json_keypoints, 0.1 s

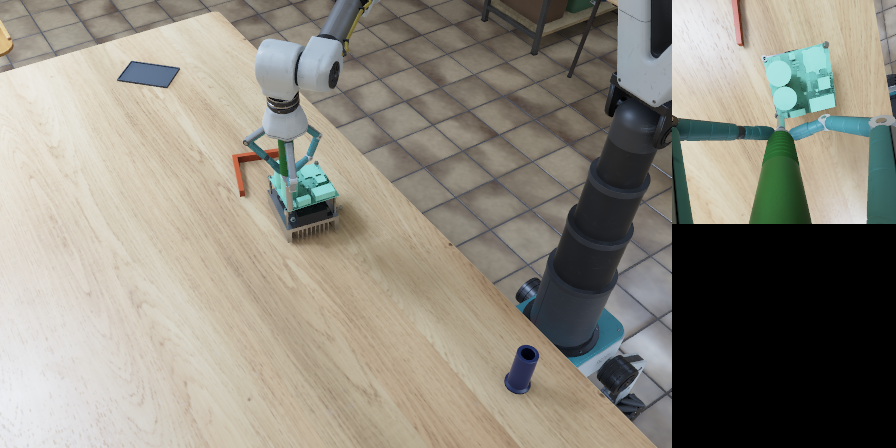R 594 -345 164, -5 -2 -100, -62 78 1, 21, tips 0 -19 165, 13 6 165, -17 7 166. Base. Camera 1096 591 1141, -38 -58 -72, -84 54 1
{"arm": {"points": [599.9, -342.0, 284.2, 607.0, -361.0, 164.1, 581.3, -328.8, 164.5], "thumb": [0.0, -18.6, 165.3], "index": [12.8, 6.0, 164.9], "middle": [-16.7, 7.3, 166.2]}, "base": [0.0, 0.0, 0.000]}

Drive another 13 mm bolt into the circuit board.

{"arm": {"points": [599.6, -342.2, 284.8, 601.9, -355.7, 164.9, 585.5, -335.1, 165.1], "thumb": [0.0, -1.6, 156.1], "index": [-2.1, -2.2, 152.9], "middle": [5.2, -7.8, 150.2]}, "base": [0.0, -0.2, 0.000]}
